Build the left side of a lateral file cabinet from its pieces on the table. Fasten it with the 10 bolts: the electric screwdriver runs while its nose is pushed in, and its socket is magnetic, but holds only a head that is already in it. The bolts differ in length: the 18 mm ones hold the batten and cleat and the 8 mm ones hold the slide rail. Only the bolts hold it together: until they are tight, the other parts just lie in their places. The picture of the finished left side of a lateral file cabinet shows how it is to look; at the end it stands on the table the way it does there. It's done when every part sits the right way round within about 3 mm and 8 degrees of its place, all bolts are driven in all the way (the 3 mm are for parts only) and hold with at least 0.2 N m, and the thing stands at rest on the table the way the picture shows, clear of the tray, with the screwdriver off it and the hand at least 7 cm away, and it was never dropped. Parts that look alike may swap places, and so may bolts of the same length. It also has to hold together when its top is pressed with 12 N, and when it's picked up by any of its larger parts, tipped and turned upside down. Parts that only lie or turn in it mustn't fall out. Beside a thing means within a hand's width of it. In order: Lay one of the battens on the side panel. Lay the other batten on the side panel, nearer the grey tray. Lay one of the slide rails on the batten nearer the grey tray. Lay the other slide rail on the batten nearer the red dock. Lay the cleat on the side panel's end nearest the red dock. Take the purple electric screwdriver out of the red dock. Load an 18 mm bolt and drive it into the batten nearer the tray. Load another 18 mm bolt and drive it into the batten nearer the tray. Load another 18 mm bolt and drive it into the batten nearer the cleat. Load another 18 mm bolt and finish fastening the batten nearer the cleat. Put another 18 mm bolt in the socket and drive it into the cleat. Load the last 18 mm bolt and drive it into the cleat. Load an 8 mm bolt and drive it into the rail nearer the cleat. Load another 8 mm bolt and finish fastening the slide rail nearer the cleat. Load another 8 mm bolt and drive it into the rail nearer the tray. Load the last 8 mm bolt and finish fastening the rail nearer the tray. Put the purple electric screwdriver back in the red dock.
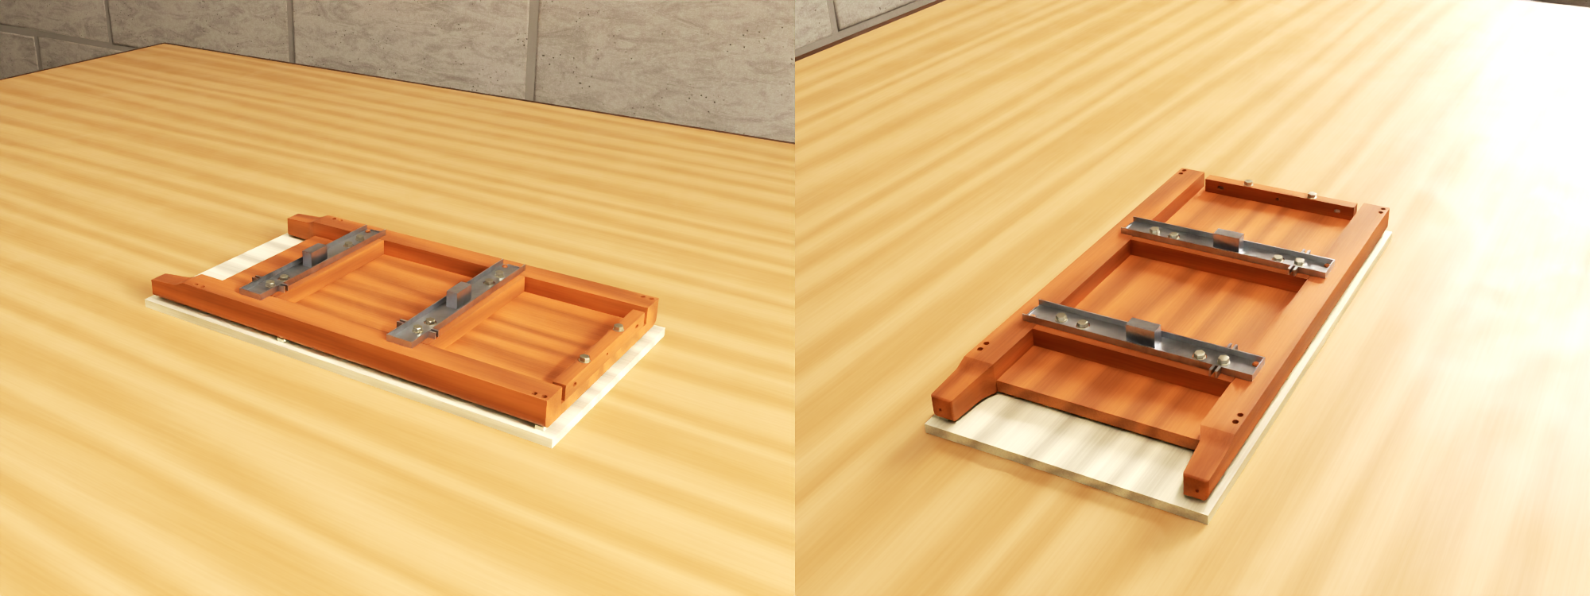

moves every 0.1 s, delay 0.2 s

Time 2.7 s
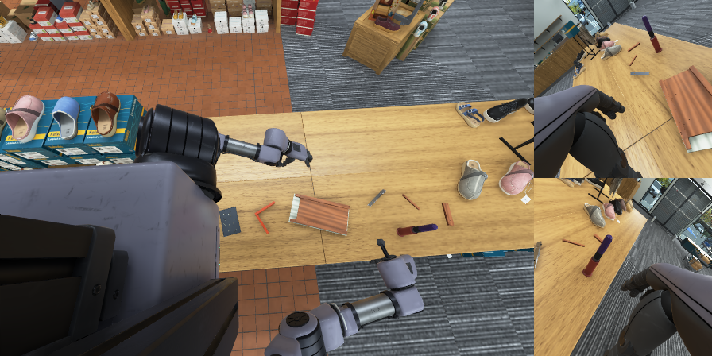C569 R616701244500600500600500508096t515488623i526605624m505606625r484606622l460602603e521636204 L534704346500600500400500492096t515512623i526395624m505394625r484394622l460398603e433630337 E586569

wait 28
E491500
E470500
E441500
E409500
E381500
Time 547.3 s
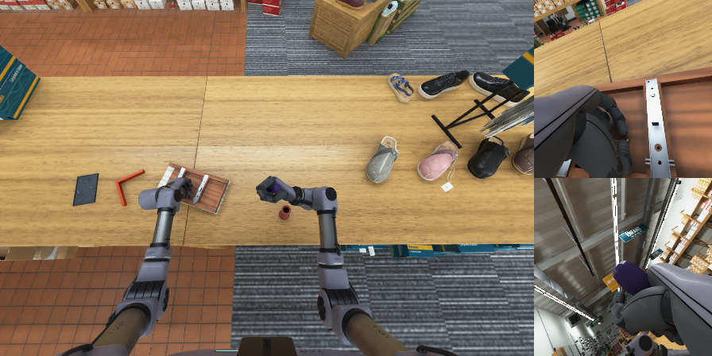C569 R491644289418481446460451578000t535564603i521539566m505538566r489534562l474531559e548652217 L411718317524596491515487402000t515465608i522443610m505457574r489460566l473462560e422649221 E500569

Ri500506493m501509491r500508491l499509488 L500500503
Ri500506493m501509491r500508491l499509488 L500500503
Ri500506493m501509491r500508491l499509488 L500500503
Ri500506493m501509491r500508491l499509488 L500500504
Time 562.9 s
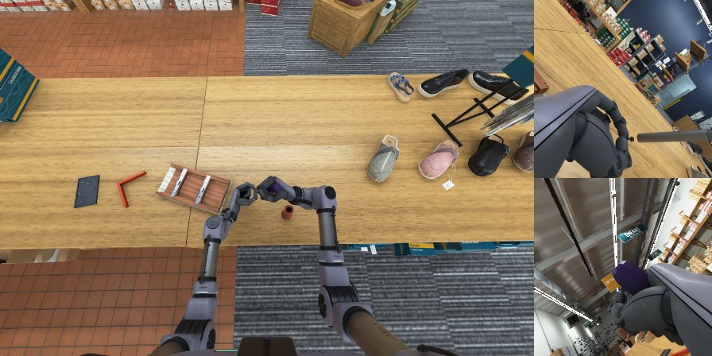C569 R492648288417481447461452579000t535564603i521539566m505538566r489533562l474531559e550655217 L491698310593513534535486407000t515460607i521449609m505457567r488459560l473461554e455655197 E500569

Ri500506493m501509492r500508492l499509488 B500552482
Ri500506493m501509492r500508492l499509488 B500558480
Ri500506493m501509491r500508491l499509488 Lt501498500 B500563478
Ri500506493m501509491r500508491l499509488 B500565477
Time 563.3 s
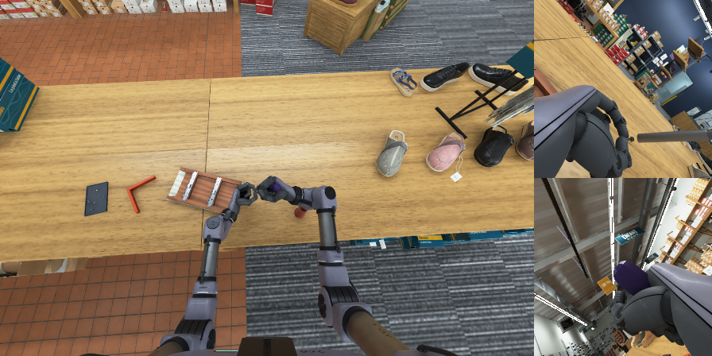C569 R483645286417481447461452579000t535564603i521539566m505538566r489534562l474531559e542651215 L482694308593513534535486407000t515460607i521449609m505457567r488459560l473461554e448651195 E500569

Ri500506493m501509491r500508491l499509488 B501569476
Ri500506493m501509491r500508492l499509488 B501569476
Ri500506493m501509491r500508492l499509488 B501568476
Ri500506493m501509491r500508492l499509488 B500568476
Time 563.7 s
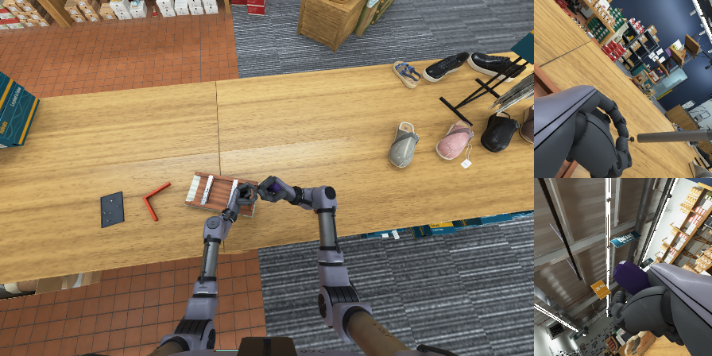C569 R489646288417480448462452579000t535564603i521539566m505538566r489533562l474531559e549652217 L488695310593513533535486407000t515460608i521449609m505457567r488459560l473461554e455652197 E500569

Ri500506493m501509492r500508492l499509488 B500565477
Ri500506493m501509492r500508492l499509488 B500560479
Ri500506493m501509492r500508491l499509488 B500556481
Ri500506493m501509491r500508491l499509488 B500549483
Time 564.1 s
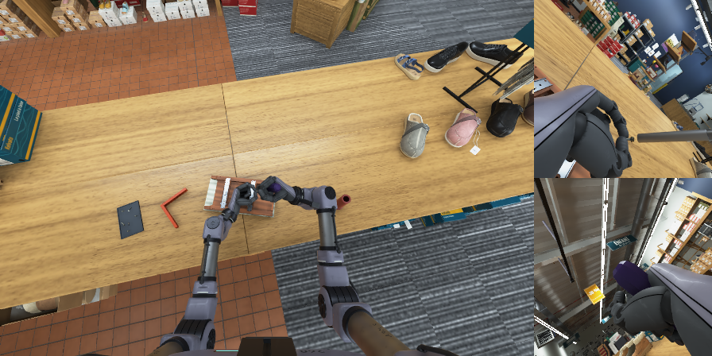C569 R487645288417480448462452579000t535564603i521539566m505538566r489534562l474531559e546652216 L486695310594513533534487407000t515460608i521449609m505457567r488459560l473461554e452652197 E500569

Ri500506493m501509491r500508491l499509488 B500542486
Ri500506493m501509491r500508492l499509488 B500536488
Ri500507493m501509491r500508492l499509488 B500527491
Ri500507493m501509491r500508492l499509488 B500518493
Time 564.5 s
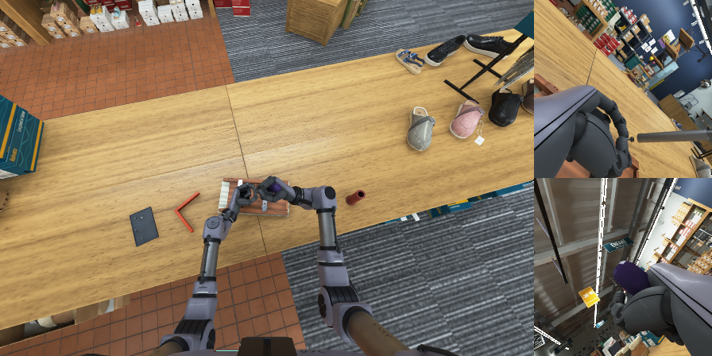C568 R488644295416480449463452579000t535564603i521539566m505538566r489534562l474531559e545650222 L487694317594513532534487407000t515460608i521449609m505457567r488459560l473461554e450651204 E500569

Ri500506493m501509491r500508491l499509488 B500509497
Ri500506493m501509491r500508491l499509488
Ri500506493m501509492r500508491l499509488
Ri500506493m501509492r500508492l499509489
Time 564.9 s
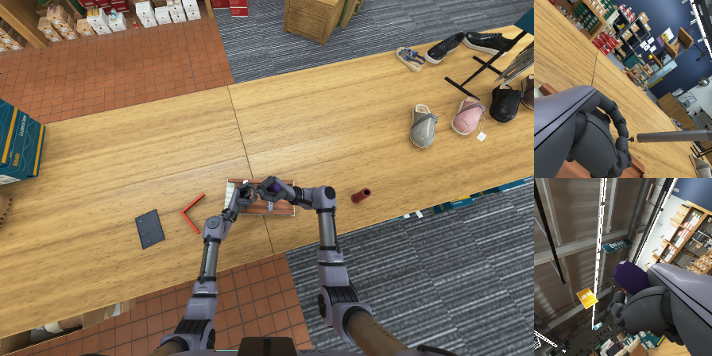C569 R494645286418480447461452578000t535564603i521539566m505538566r489534562l474531559e551652215 L492695308593513534536487408000t515460608i521449609m505457567r488459560l473461554e457652195 E500569

Ri500506493m501509492r500508492l499509489
Ri500506493m501509491r500508492l499509489
Ri500506493m501509491r500508491l499509488
Ri500506493m501508491r500508491l499509488
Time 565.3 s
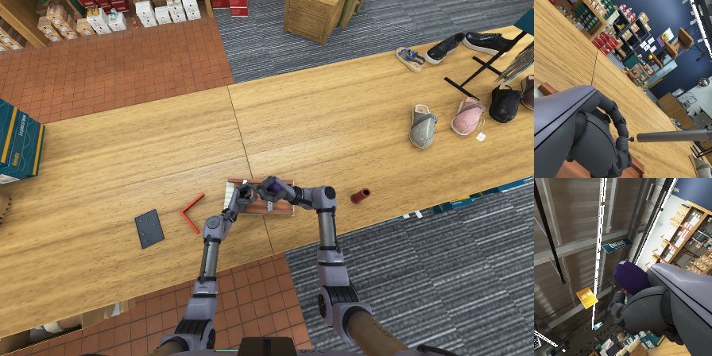C569 R494645286418480447461452578000t535564603i521539566m505538566r489534562l474531559e551652215 L492695308593513534536487408000t515460608i521449609m505457567r488459560l473461554e456652195 E500569

Ri500506493m501508491r500508491l499509488
Ri500506493m501509491r500508491l499509488
Ri500506493m501509491r500508491l499509488
Ri500506493m501509491r500508491l499509488
Ri500506493m501509491r500508491l499509488
Ri500506493m501509491r500508491l499509488
Ri500506493m501509491r500508491l499509488
Ri500506493m501509491r500508491l499509488
Ri500506493m501509491r500508491l499509488
Ri500506493m501509491r500508491l499509488
Ri500506493m501509492r500508491l499509488
Ri500506493m501509492r500508491l499509488
Ri500506493m501509491r500508491l499509488
Ri500506493m501509491r500508491l499509488
Ri500506493m501509491r500508491l499509488
Ri500506493m501509491r500508491l499509488
Ri500506493m501509491r500508491l499509488
Ri500506493m501509491r500508491l499509488
Ri500506493m501509491r500508491l499509488
Ri500506493m501509491r500508491l499509488
Ri500506493m501509491r500508491l499509488
Ri500506493m501509491r500508491l499509488
Ri500506493m501509491r500508491l499509488
Ri500506493m501509491r500508491l499509488
Ri500506493m501509491r500508491l499509488 L500500501499500500500
Ri500506493m501509491r500508491l499509488 L501500503497499499500
Ri500506493m501509491r500508491l499509488 L502500503496499498500
Ri500506493m501509491r500508491l499509487 L503499501
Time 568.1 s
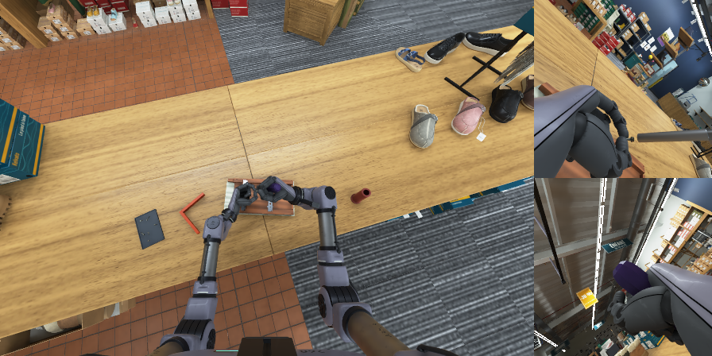C569 R494645286418480447461452578000t535564603i521539566m505538566r489534562l474531559e551652215 L492695308593513534536486408000t515460608i521449609m505457567r488459560l473461554e457652195 E500569

Ri500506493m501509491r500508491l499509487 L502498500
Ri500506493m501509491r500508491l499509488
Ri500506493m501509491r500508492l499509488
Ri500506493m501509491r500508492l499509488
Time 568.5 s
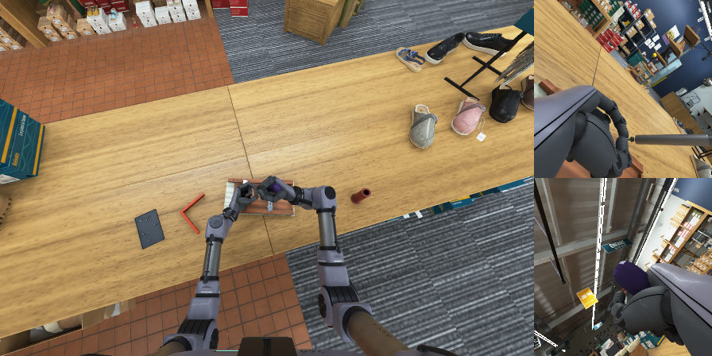C569 R494645286418480447461452578000t535564603i521539566m505538566r489534562l474531559e551652215 L493695309593513534536482409000t515460608i521449609m505457567r488459560l473461554e459652195 E500569

Ri500506493m501509491r500508492l499509488
Ri500506493m501509491r500508491l499509488
Ri500506493m501509491r500508491l499509488
Ri500506493m501509491r500508491l499509488
Ri500506493m501509491r500508491l499509488 L500499500
Ri500506493m501509491r500508492l499509488 L500498500
Ri500506493m501509491r500508492l499509488 L501498499
Ri500506493m501509491r500508492l499509488 L501498499
Ri500506493m501509491r500508491l499509488 L501498500
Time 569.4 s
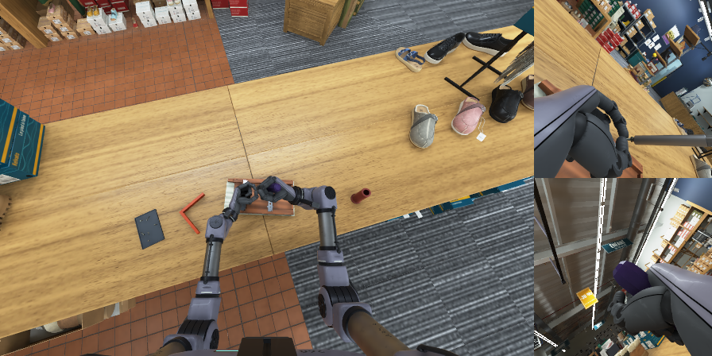C569 R494645286418480447461452578000t535564603i521539566m505538566r489534562l474531559e551652215 L493694309593513534536482409000t515460608i521449609m505457567r488459560l473461554e459652195 E500569

Ri500506493m501509491r500508491l499509488 L501498500500501500500
Ri500506493m501509491r500508491l499509488 L500500501498505501500
Ri500506493m501509491r500508492l499509488 L499501502497509503500
Ri500506493m501509492r500508492l499509488 L499500502496511504500
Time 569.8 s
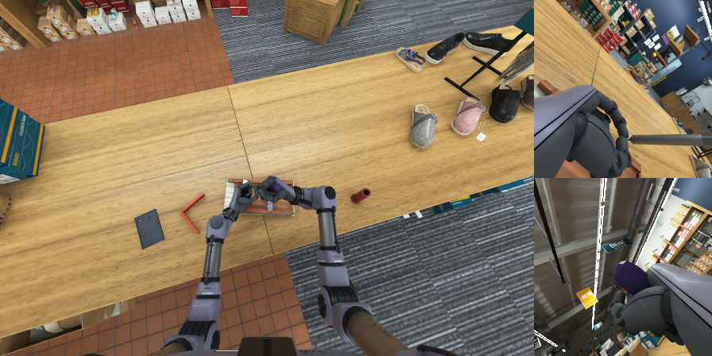C569 R494645286418480447461452578000t535564603i521539566m505538566r489534562l474531559e551652215 L494693308593513534536482408000t515460608i521449609m505457567r488459560l473461554e459652194 E500569

Ri500506493m501509492r500508492l499509488 L500498502496512504500
Ri500506493m501509491r500508491l499509488 L500499501496512503500
Ri500506493m501509491r500508491l499509488 L499500502497512503500
Ri500506493m501509491r500508491l499509488 L500499501497511503500
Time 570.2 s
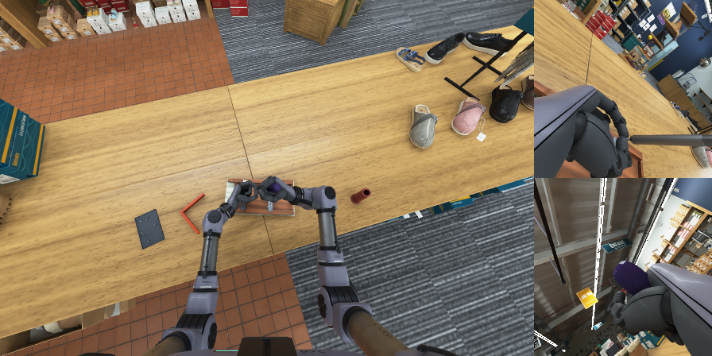C569 R494645286418480447461452578000t535564603i521539566m505538566r489534562l474531559e551652215 L494694308596519519522478405000t515460608i521449609m505457567r488459560l473461554e457652199 E500569

Ri500506493m501509491r500508491l499509488 L501498501496511504500
Ri500506493m501509491r500508491l499509488 L500499501496512504500
Ri500506493m501509491r500508492l499509488 L499500502497512503500
Ri500506493m501509491r500508492l499509488 L499499502497512503500
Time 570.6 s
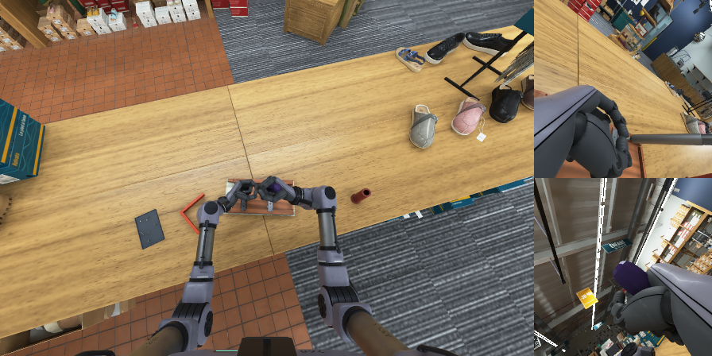C569 R494645286418480447461452578000t535564603i521539566m505538566r489534562l474531559e551652215 L494694308597524501507474404000t515460608i521449609m505457567r488459560l473461554e453653205 E500569

Ri500506493m501509491r500508492l499509488 L501498501496512504500
Ri500506493m501509491r500508491l499509488 L501499501496512504500
Ri500506493m501509491r500508491l499509488 L500500502497511503500
Ri500506493m501509492r500508491l499509488 L500500501496511503500
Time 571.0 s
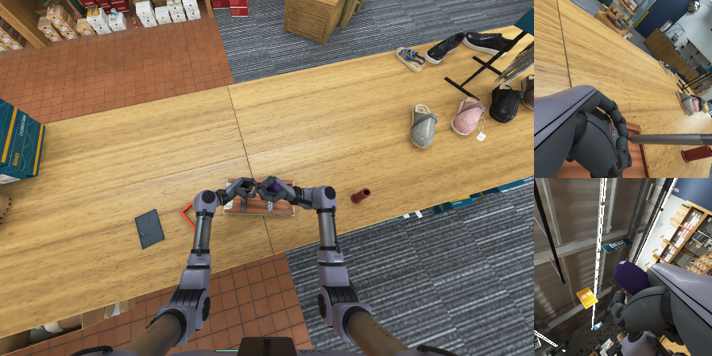C568 R491644292417480447461452578000t535564603i521539566m505538566r489534562l474531559e548651220 L491693313594528482491468405000t515460608i521449609m505457567r488459560l473461554e448651219 E500569

Ri500506493m501509492r500508492l499509488 L501498501496512504500
Ri500506493m501509492r500508492l499509488 L501499502497512504500
Ri500506492m501509491r500508491l499509488 L501500502497512503500
Ri500506492m501509491r500508491l499509488 L501499501496511503500
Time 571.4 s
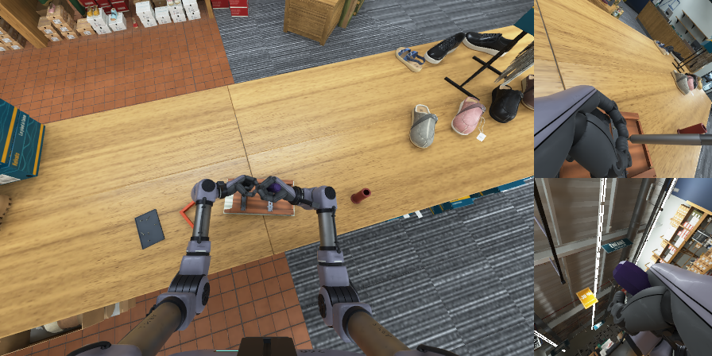C568 R491644292417480447461452579000t535564603i521539566m505538566r489534562l474531559e548651220 L491692313588531465477463410000t515460608i521449609m505457567r488459560l473461554e447650228 E500569

Ri500506493m501509491r500508491l499509488 L501498501496511504500
Ri500506493m501509491r500508492l499509488 L501499501496512504500
Ri500506493m501509491r500508492l499509488 L501501502497512503500
Ri500506493m501509491r500508492l499509488 L501500502497512503500
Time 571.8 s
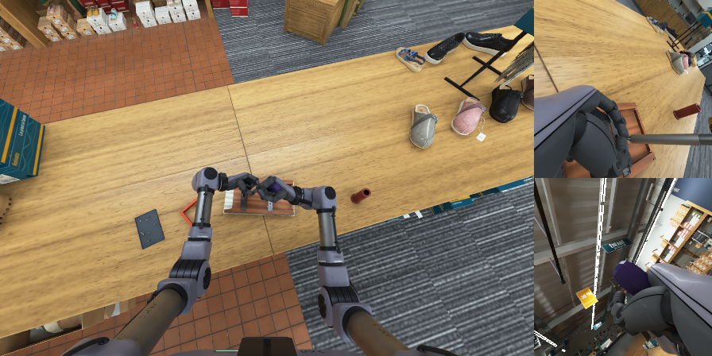C569 R494645286417481447461452579000t535564603i521539566m505538566r489534562l474531559e551652215 L494693307579533448464456417000t515460608i521449609m505457567r488459560l473461554e451648233 E500569

Ri500506493m501509491r500508491l499509488 L501498501496511504500
Ri500506493m501509491r500508491l499509488 L501500501496511504500
Ri500506493m501509492r500508491l499509488 L501501501497512503500
Ri500506493m501509492r500508492l499509488 L500500501497512503500
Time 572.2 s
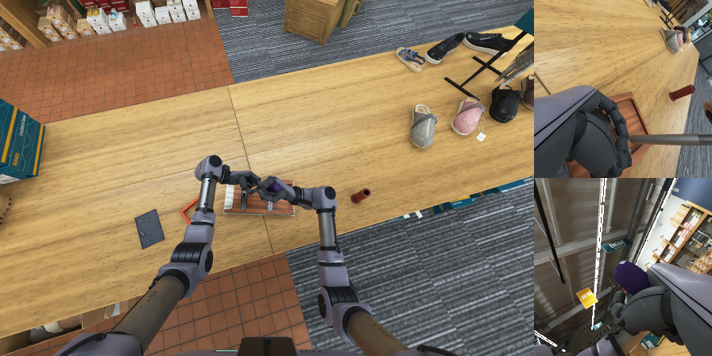C569 R494645286418480447461452578000t535564603i521539566m505538566r489534562l474531559e551652215 L493693307567533434453450427000t515460608i521449609m505457567r488459560l473461554e453643243 E500569

Ri500506493m501509492r500508492l499509488 L501498501497511504500
Ri500506493m501509491r500508492l499509488 L501499501498507503500
Ri500506493m501509491r500508491l499509488 L501502501
Ri500506493m501509491r500508491l499509488 L499504501
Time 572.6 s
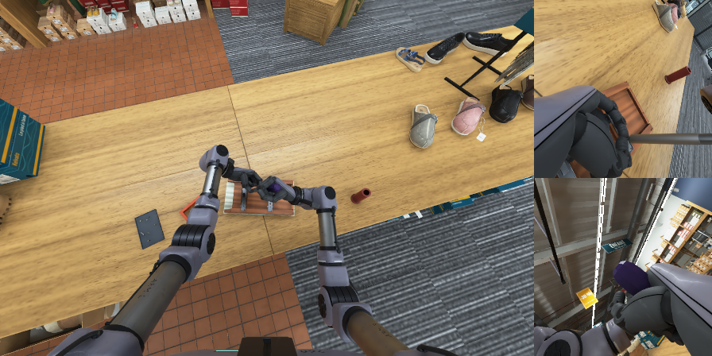C569 R494645286418480447461452578000t535564603i521539566m505538566r489534562l474531559e551652215 L493693307553532422444444439000t515460608i521449609m505457567r488459560l473461554e455635254 E500569

Ri500506493m501509491r500508491l499509488
Ri500506493m501509491r500508492l499509488
Ri500506493m501509491r500508492l499509488
Ri500506493m501509492r500508492l499509488
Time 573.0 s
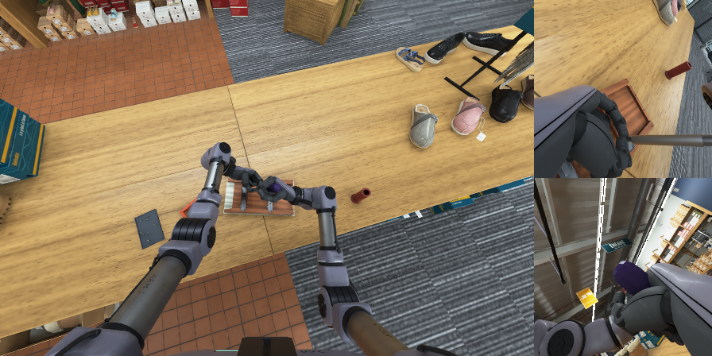C568 R491644292418480447461452578000t535564603i521539566m505538566r489534562l474531559e548651220 L490693313551532420443443441000t515460608i521449609m505457567r488459560l473461554e453632263 E500569

Ri500506493m501509492r500508492l499509489
Ri500506493m501509492r500508491l499509489
Ri500506493m501509491r500508491l499509488
Ri500506493m501509491r500508491l499509488
Ri500506493m501509491r500508491l499509488
Ri500506493m501509491r500508491l499509488
Ri500506493m501509491r500508491l499509488
Ri500506493m501509491r500508491l499509488 L500501500501497499500
Ri500506493m501509491r500508491l499509488 L499501500503491497500i500503498
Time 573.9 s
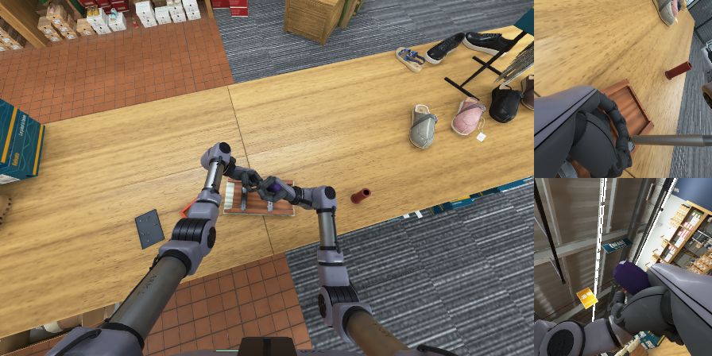C569 R494645286418480447461452578000t535564603i521539566m505538566r489534562l474531559e551652215 L493694307551532420443443441000t515460608i521449609m505457567r488459560l473461554e455633257 E500569

Ri500506493m501509491r500508491l499509488 L497501499505486496500
Ri500506493m501509491r500508491l499509488 L497500498506483495500
Ri500506493m501509491r500508492l499509488 L497500498506483494500
Ri500506493m501509491r500508492l499509488 L498500498505484495500
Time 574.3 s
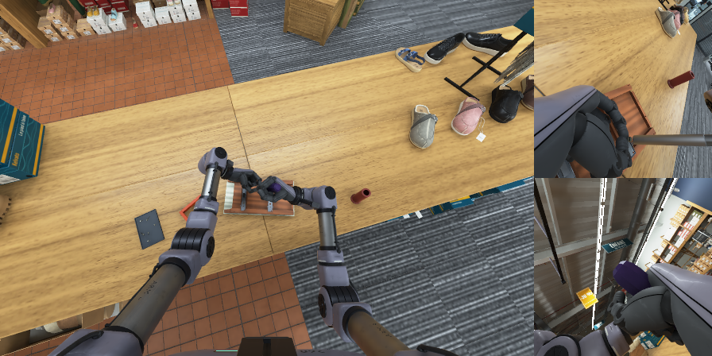C569 R494645286418480447461452578000t535564603i521539566m505538566r489534562l474531559e551652215 L493694307561534428449448432000t515460608i521449609m505457567r488459560l473461554e453639249 E500569

Ri500506493m501509491r500508491l499509488 L499500499505484495500
Ri500506493m501509491r500508491l499509488 L499500498506484494500
Ri500506493m501509491r500508491l499509488 L498501498506484494500
Ri500506493m501509491r500508491l499509488 L498501498506484495500
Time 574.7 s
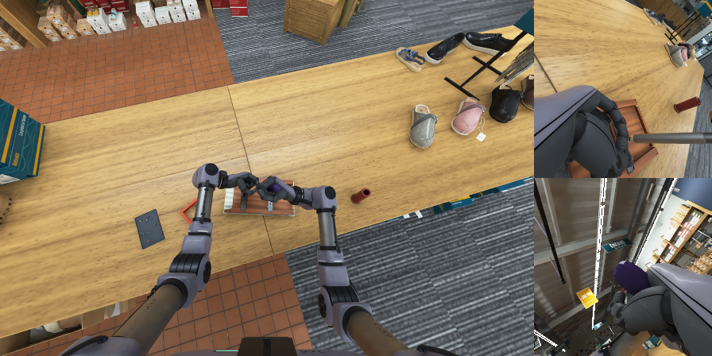C569 R494645286418480447461452578000t535564603i521539566m505538566r489534562l474531559e551652215 L493694308579534448464457417000t515460608i521449609m505457567r488459560l473461554e451647233 E500569

Ri500506493m501509491r500508491l499509488 L499501498506484495500
Ri500506493m501509491r500508491l499509488 L500501498505484495500
Ri500506493m501509491r500508491l499509488 L499501498505484495500t501497499i500504498
Ri500506493m501509491r500508491l499509488 L500501498506484495500
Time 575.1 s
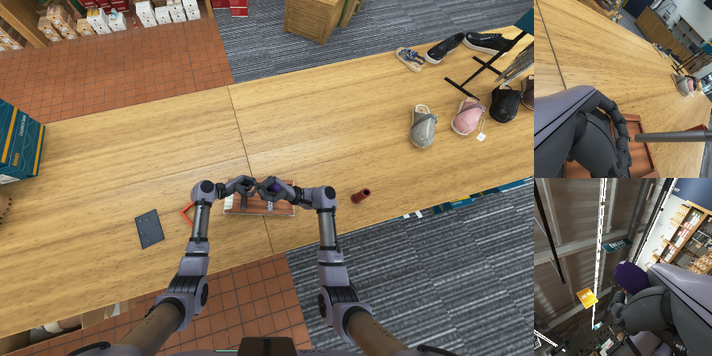C569 R494645286418480447461452578000t535564603i521539566m505538566r489534562l474531559e551652215 L493694308591531472482468407000t515460608i521449609m505457567r488459560l473461554e449651219 E500569

Ri500506493m501509491r500508492l499509488 L500501498506484495500
Ri500506493m501509491r500508492l499509488 L500501498506483494500
Ri500506493m501509491r500508491l499509488 L500502498506484495500
Ri500506493m501509491r500508491l499509488 L500501498506484495500
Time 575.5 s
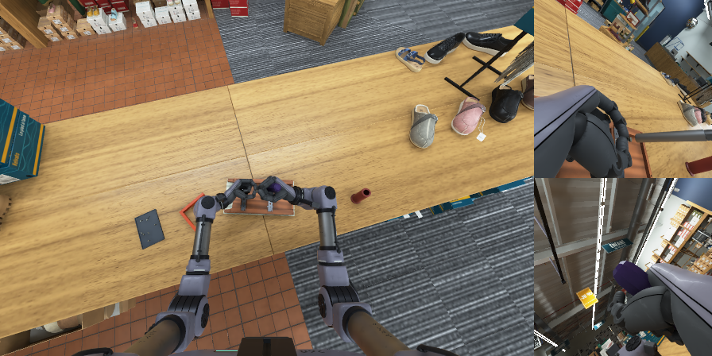C569 R494645286418480447461452578000t535564603i521539566m505538566r489534562l474531559e551652215 L493694308597526497503476403000t515460608i521450609m505457567r488459560l473461554e451653207 E500569

Ri500506493m501509491r500508491l499509488 L500501498506484495500
Ri500506493m501509491r500508491l499509488 L500501498505484495500
Ri500506493m501509491r500508491l499509488 L501501499504487496500
Ri500506493m501509491r500508491l499509488 L501501499502493498500
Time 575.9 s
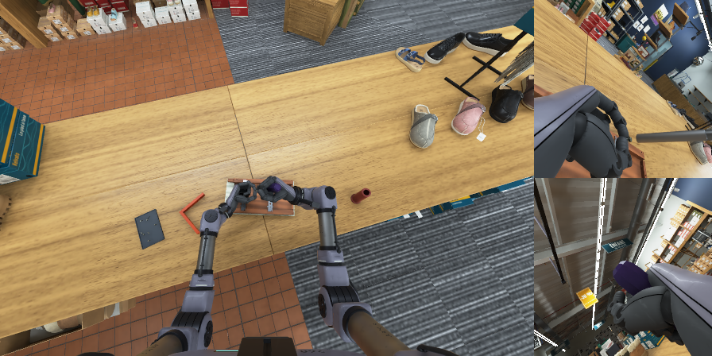C569 R494645286418480447461452578000t535564603i521539566m505538566r489534562l474531559e551652215 L492695308596518522525484404000t515460608i521450609m505457567r488459560l473461554e454653198 E500569

Ri500506493m501509491r500508491l499509488 L500500500501498499500
Ri500506493m501509491r500508491l499509488
Ri500506493m501509491r500508492l499509488
Ri500507493m501509491r500508492l499509488
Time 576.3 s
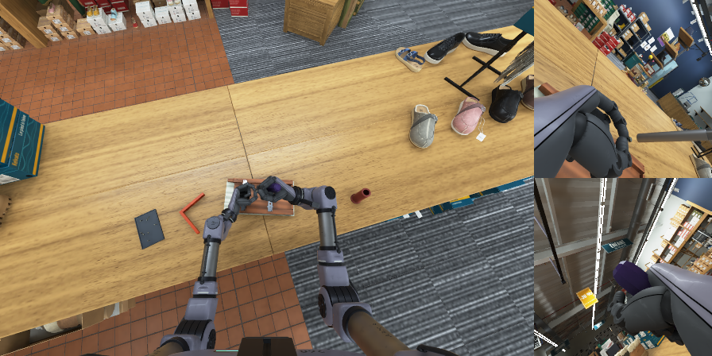C569 R494645286418480447461452578000t535564603i521539566m505538566r489534562l474531559e551652215 L492695308593513534536487408000t515460608i521450609m505457567r488459560l473461554e456652195 E500569

Ri500507493m501509491r500508491l499509488
Ri500506493m501509491r500508491l499509488
Ri500506493m501509491r500508491l499509488
Ri500506493m501509491r500508491l499509488
Ri500506493m501509491r500508491l499509488
Ri500506493m501509491r500508491l499509488
Ri500506493m501509491r500508491l499509488
Ri500506493m501509491r500508491l499509488
Ri500506493m501509491r500508491l499509488
Ri500506493m501509491r500508491l499509488
Ri500506493m501509491r500508491l499509488
Ri500506493m501509491r500508491l499509488
Ri500506493m501509491r500508491l499509488 Li500503498
Ri500506493m501509491r500508491l499509487
Ri500506493m501509491r500508491l499509487
Ri500506493m501509491r500508492l499509488
Ri500506493m501509492r500508492l499509488
Ri500506493m501509492r500508492l499509488
Ri500506493m501509491r500508491l499509488
Ri500506493m501509491r500508491l499509488
Ri500506493m501509491r500508491l499509488 L501500501497499499500
Ri500506493m501509491r500508492l499509488 L503499502494498498500
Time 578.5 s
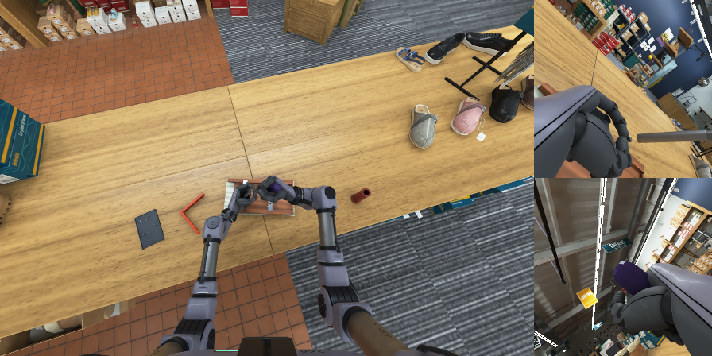C569 R494645286418480447461452578000t535564603i521539566m505538566r489534562l474531559e551652215 L492695308593513534536487407000t515460608i521450609m505457567r488459560l473461554e456652195 E500569

Ri500506493m501509491r500508492l499509488 L504498502494499498500
Ri500506493m501509491r500508492l499509488 L503497501
Ri500506493m501509491r500508491l499509488 L501497500
Ri500506493m501509491r500508491l499509488 L501497499
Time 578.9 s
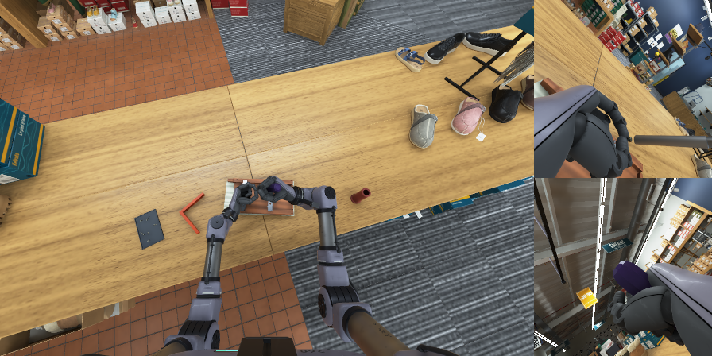C569 R494645286418480447461452578000t535564603i521539566m505538566r489534562l474531559e551652215 L493694309593513534536479409000t515460608i521450609m505457567r488459560l473461554e459652194 E500569

Ri500506493m501509492r500508491l499509488 L501498499
Ri500506493m501509492r500508492l499509488 L501498499
Ri500506493m501509492r500508492l499509488
Ri500506493m501509491r500508492l499509488 L500498500
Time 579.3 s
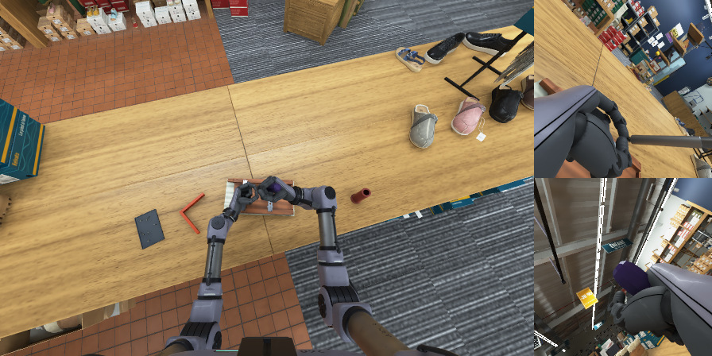C569 R494645286418480447461452578000t535564603i521539566m505538566r489534562l474531559e551652215 L494693308593513534536479409000t515460608i521450609m505457567r488459560l473461554e461651194 E500569

Ri500506493m501509491r500508491l499509488 L500499501499503500500
Ri500506493m501509491r500508491l499509488 L499501501497508502500
Ri500506493m501509491r500508491l499509488 L499501502496511503500
Ri500506493m501509491r500508492l499509488 L500498501496511503500
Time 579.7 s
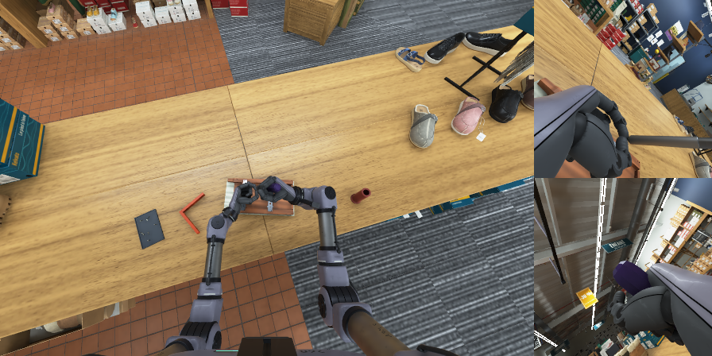C568 R491644292417480447461452579000t535564603i521539566m505538566r489534562l474531559e548651220 L491692314594514531533478408000t515460608i521450609m505457567r488459560l473461554e458651200 E500569

Ri500506493m501509491r500508492l499509488 L500498501497511504500
Ri500506493m501509491r500508492l499509488 L499501501497512504500
Ri500506493m501509491r500508491l499509488 L499501502496512503500
Ri500506493m501509491r500508491l499509488 L499498502496512503500
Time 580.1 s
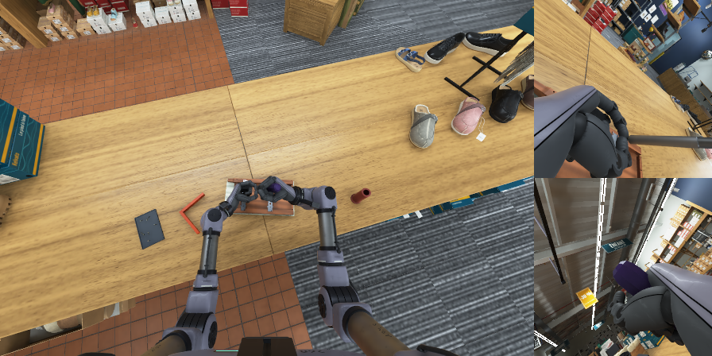C569 R494645286418480447461452579000t535564603i521539566m505538566r489534562l474531559e551652215 L494693308597520514519475405000t515459608i521450609m505457567r488459560l473461554e457652199 E500569

Ri500506493m501509491r500508491l499509488 L500498501496512504500
Ri500506493m501509491r500508492l499509488 L500500501496512504500
Ri500506493m501509491r500508492l499509488 L500500502497511503500
Ri500506492m501509492r500508492l499509488 L501498502497511503500
